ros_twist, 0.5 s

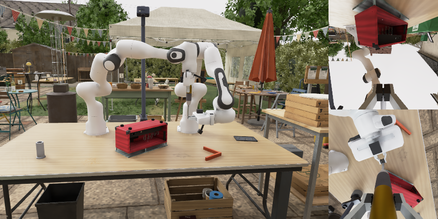R 406 259 1131, 0 2 -100, 91 -40 -1, 34. L 407 273 953, -8 -100 -5, 100 -8 0, 2. Camera 1767 -81 1281, -97 14 -19, 13 99 2

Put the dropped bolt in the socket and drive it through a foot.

right_twist: {linear: {x: 0.001, y: 0.000, z: -0.005}, angular: {x: 0.00, y: 0.00, z: 0.00}}
right_gripper: {position: 0.024}
left_twist: {linear: {x: 0.000, y: 0.003, z: 0.007}, angular: {x: 0.29, y: -0.03, z: 0.00}}
left_gripper: {position: 0.005}
